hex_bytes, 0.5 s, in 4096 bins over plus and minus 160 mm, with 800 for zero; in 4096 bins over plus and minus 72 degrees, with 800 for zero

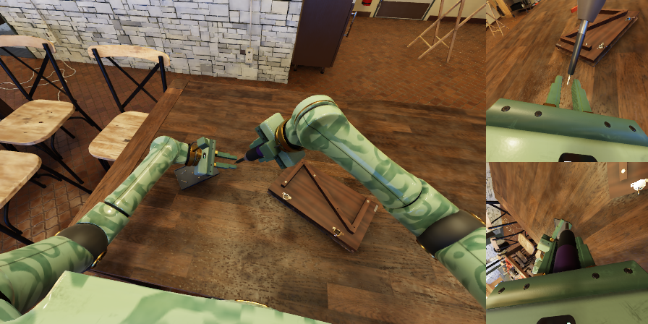R 42 403 342, -41 82 40, 56 57 -60, 33. L -34 535 407, 87 47 16, -6 42 -91, 20. Base. Camera 1394, 0 79 61, 100 0 0

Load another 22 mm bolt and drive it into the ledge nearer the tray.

99B79E65775180782CCAF7D680B6A97DF7D6906E9A800800800
